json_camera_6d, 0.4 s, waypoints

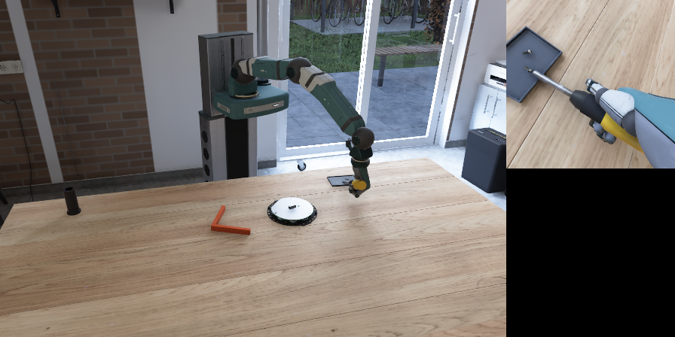R 341 99 1537, -59 71 38, 80 55 24, 0, tips 64 96 79, 21 37 79, 5 34 75. Base. Camera 803, -1 -89 -45
{"arm": {"position": [0.341, 0.099, 1.537], "rotation": [0.040, -0.446, 0.894, 0.803, 0.546, 0.237], "gripper": 0.000, "thumb": [0.064, 0.096, 0.079], "index": [0.021, 0.037, 0.079], "middle": [0.005, 0.034, 0.075]}, "base": [0.000, 0.000, 0.000]}

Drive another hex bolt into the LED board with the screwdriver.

{"arm": {"position": [0.337, 0.097, 1.540], "rotation": [0.069, -0.446, 0.893, 0.802, 0.557, 0.216], "gripper": 0.000, "thumb": [0.065, 0.096, 0.080], "index": [0.022, 0.038, 0.070], "middle": [0.006, 0.038, 0.065]}, "base": [0.000, 0.000, 0.000]}
